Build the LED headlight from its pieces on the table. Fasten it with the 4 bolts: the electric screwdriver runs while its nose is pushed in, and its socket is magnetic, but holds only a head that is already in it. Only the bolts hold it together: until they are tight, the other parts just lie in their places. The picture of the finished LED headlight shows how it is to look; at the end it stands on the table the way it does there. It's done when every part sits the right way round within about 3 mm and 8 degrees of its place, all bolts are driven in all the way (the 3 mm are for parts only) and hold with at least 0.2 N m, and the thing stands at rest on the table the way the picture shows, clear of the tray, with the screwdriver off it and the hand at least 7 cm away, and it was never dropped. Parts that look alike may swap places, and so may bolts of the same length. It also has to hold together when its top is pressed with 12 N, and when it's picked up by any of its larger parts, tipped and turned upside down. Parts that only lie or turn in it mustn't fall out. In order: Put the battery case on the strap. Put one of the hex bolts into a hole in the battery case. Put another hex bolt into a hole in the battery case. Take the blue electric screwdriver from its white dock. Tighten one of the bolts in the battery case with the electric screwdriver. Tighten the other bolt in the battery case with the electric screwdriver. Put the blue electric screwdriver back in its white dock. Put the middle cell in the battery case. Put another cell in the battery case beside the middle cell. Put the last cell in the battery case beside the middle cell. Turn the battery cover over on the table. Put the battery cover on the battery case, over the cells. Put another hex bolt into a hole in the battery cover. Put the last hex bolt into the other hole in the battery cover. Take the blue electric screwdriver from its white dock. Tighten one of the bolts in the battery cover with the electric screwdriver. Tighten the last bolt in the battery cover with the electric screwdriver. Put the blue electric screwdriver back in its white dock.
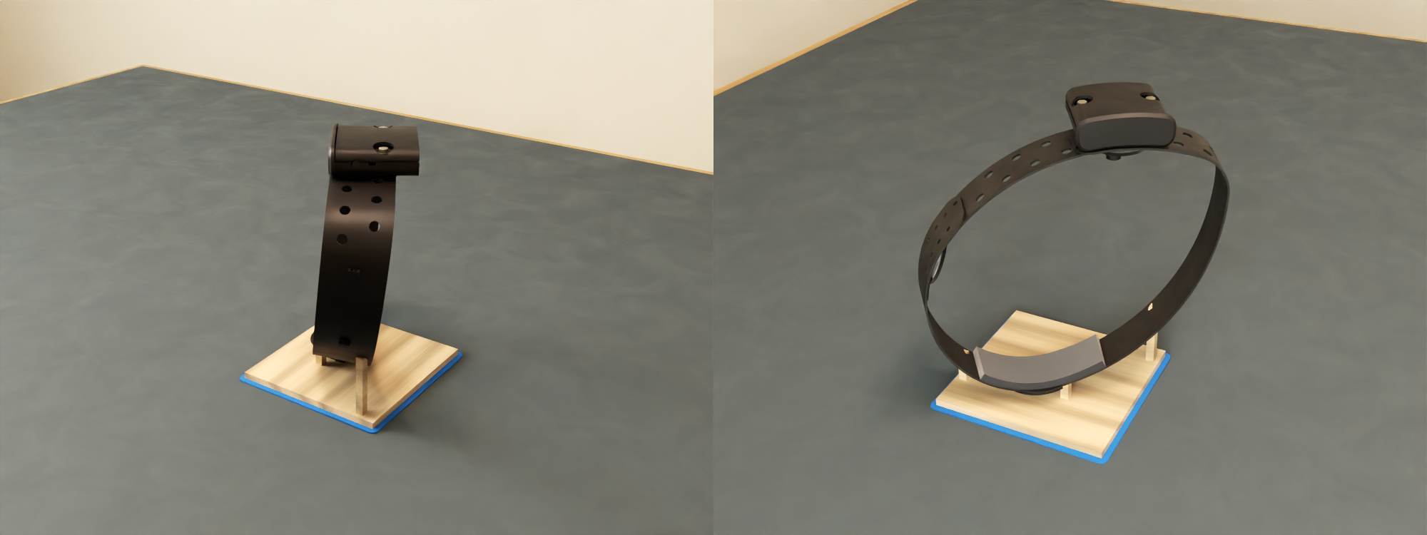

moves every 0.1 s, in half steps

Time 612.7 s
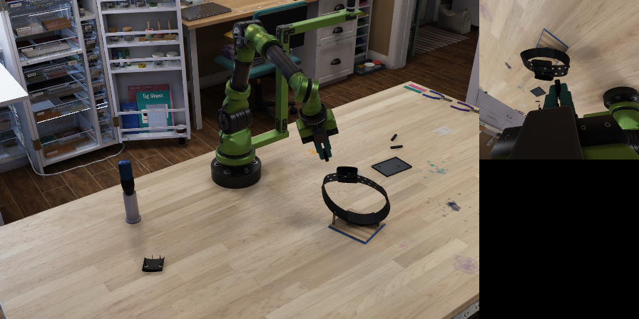C531 R553687563527594521404528498009e502619619

R563534497478524519500
R552538497479522517500
R539534497482516513500
R526528499486512511500
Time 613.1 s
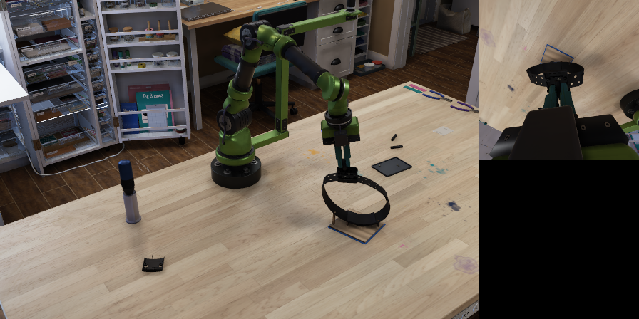C531 R565694562516599503402516510009e507621619

R515518499490508507500
hold
R500502500
hold
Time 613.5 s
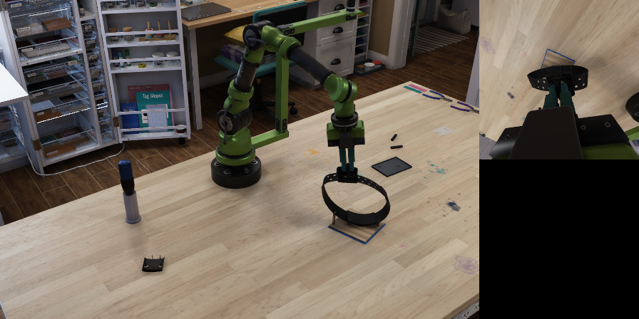C531 R567697562513599498402513513009e509621620

hold
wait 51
R500500500498500501500
R500502500494500501500
R500504500491500500500
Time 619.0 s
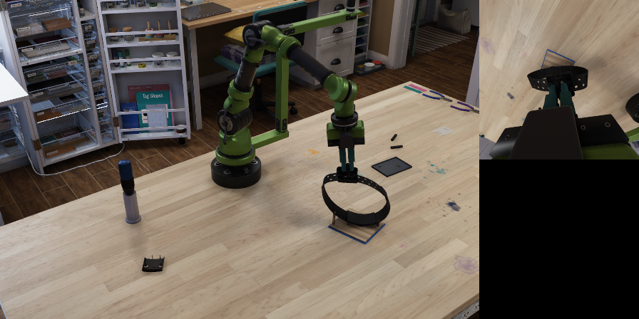C531 R567697562513599496402513513009e508621620

R501504502489500501500
R500504500487500502500
R500504500487500502500
R500504500489500501500
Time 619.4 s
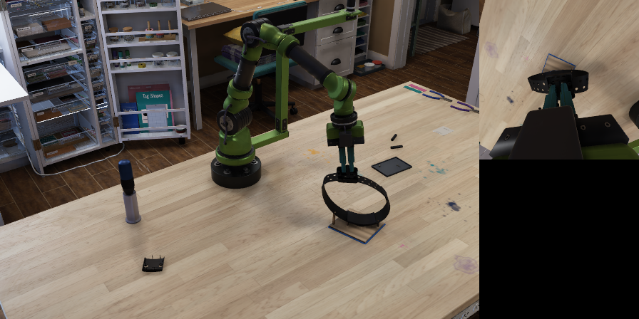C531 R567698562512599487402513512009e507620623

R500504500489500501500
R500506500
R500506500496500500500
R499508498
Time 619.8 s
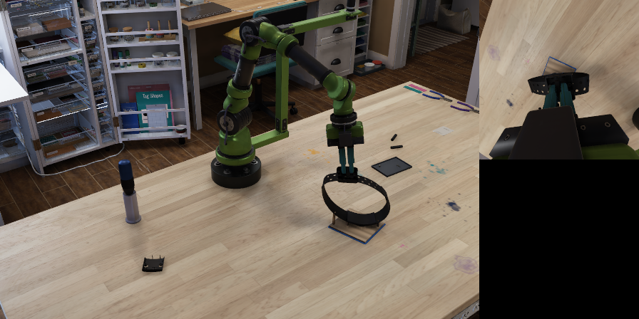C531 R567699562511598482402513511009e506619624

R500508500
R500506500503500501500
R501504502506500499500
R501502502514500498500
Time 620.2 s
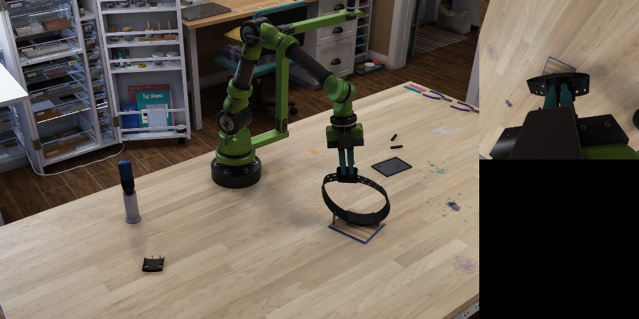C531 R567701562512598483402513511009e507620623

R500500500519500498500
R500500500519500498500
R501500502514500498500
R500500500508500498500
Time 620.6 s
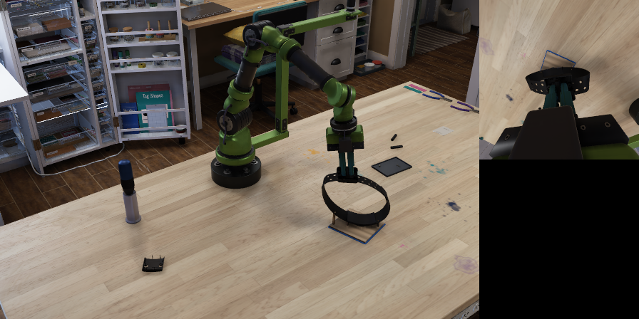C531 R567701563513599496402514513009e509621620

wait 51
R500500500500500500503
hold
hold
hold
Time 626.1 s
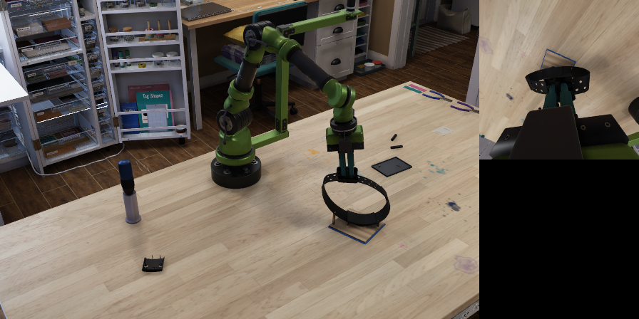C531 R567701563514599497402514513012e509621619

hold
hold
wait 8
R500496500
R498488501500500500515
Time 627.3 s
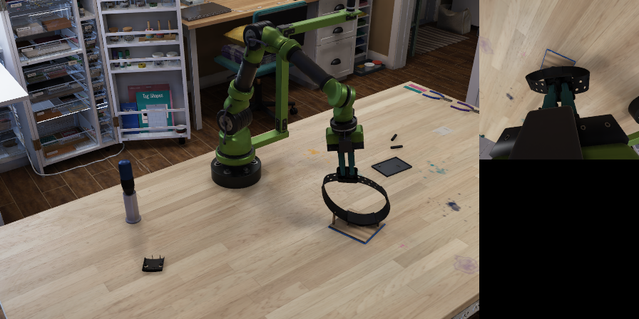C531 R567700563514599498402514513012e509621619

R498482501
R498480501
R498478501
R498478501
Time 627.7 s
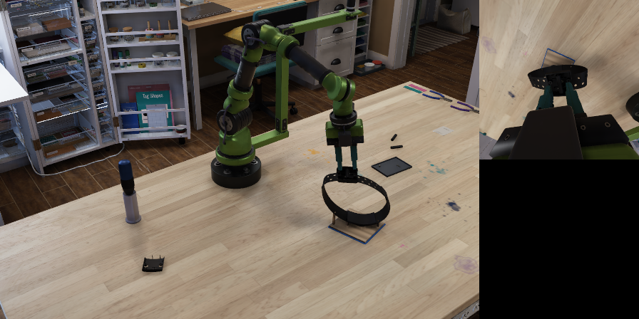C531 R566696563514599497402514513027e508620620

hold
R500496500
hold
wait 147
R504496505501496502500
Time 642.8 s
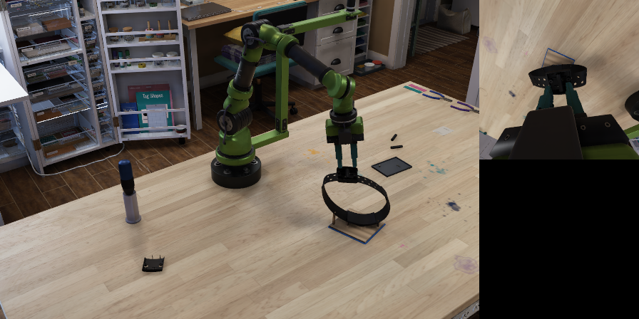C531 R566694563514599497402514513027e507620621

R511486513504490503500
R519482526505482506500
R533486542503476512500
R546494553502472513500
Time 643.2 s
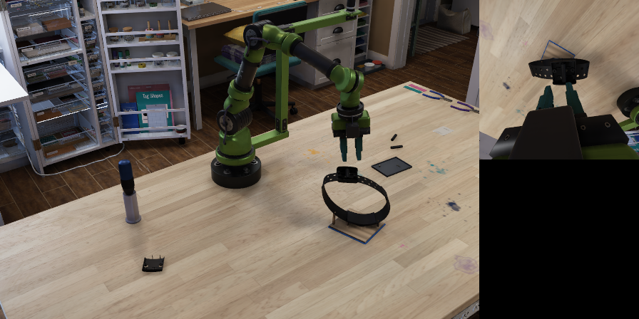C531 R571691568509600502400509501027e510621620

R553508563498470514500
R555520569496470515500
R558528570495472513500
R558530570494474512500
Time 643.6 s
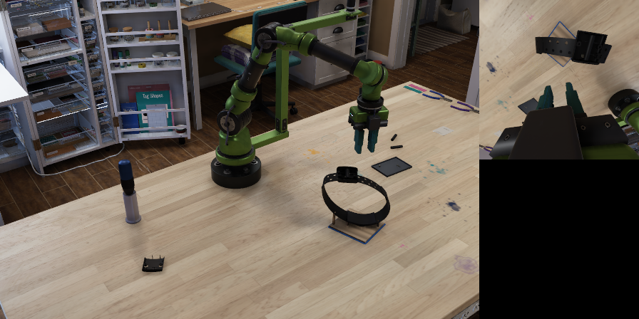C531 R581694581499600501402499481027e518624621

R557532572494474512500
R553534574495474513500
R553536572496472511500
R552538575498472510500
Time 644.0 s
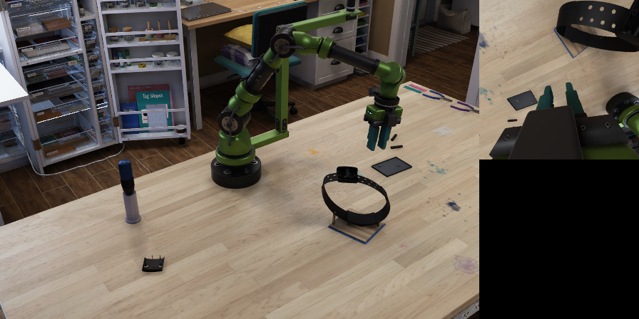C531 R595702599489599495409488460027e528628624

R549538579498472510500
R548536581498472510500
R544538579499470507500
R542540578501468506500
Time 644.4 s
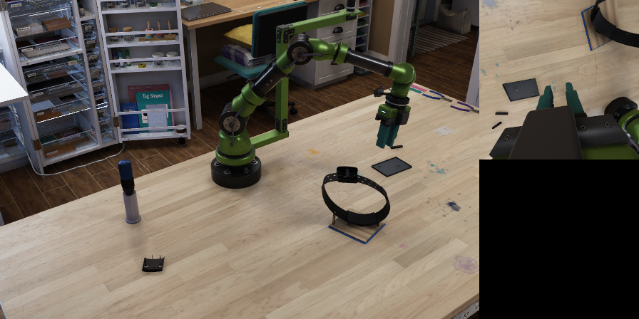C531 R605711616483598490421481441027e540636629

R542542578503468505500
R541544580504466505500
R539542581505464502500
R538542584505462502500
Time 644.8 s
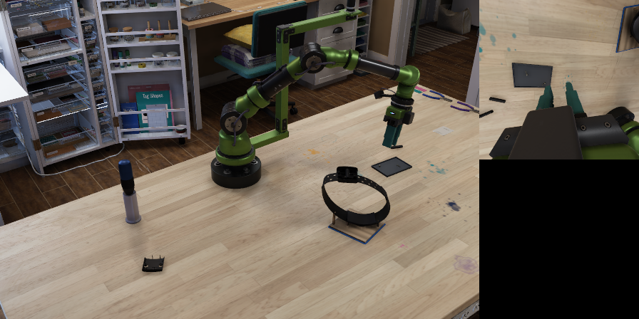C531 R614720634482598488440480423027e549645635

R539542586507460501500e535548523
R537544586508460498500e533550513
R536542585509458496500
R537540586511454495500e528554517
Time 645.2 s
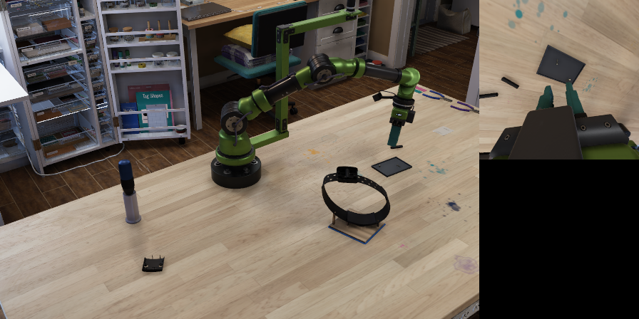C531 R622729653486598489467485407027e556656640

R541536585514450493500
R544534577515452490500e525558519
R539530572513456489500
R533524560511462490500e514548520
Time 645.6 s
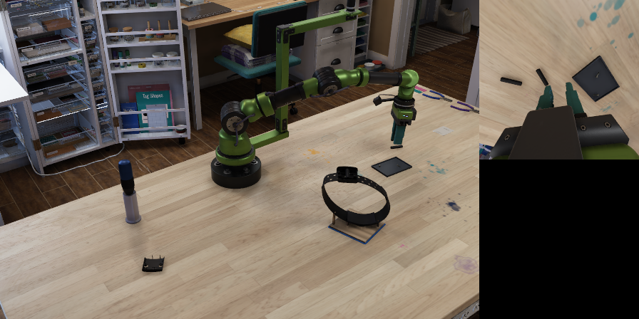C531 R631737670494600495501495400027e562669645

R527518547511468490500
R519510526508478494500
R509504514
hold
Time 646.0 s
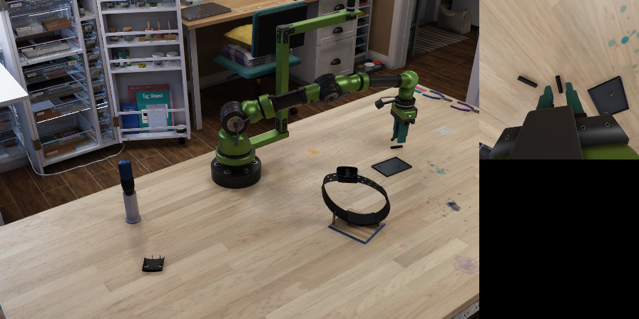C531 R635740677499600500518500402027e563675648

hold
hold
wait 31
R498502501500500500472
R496508500
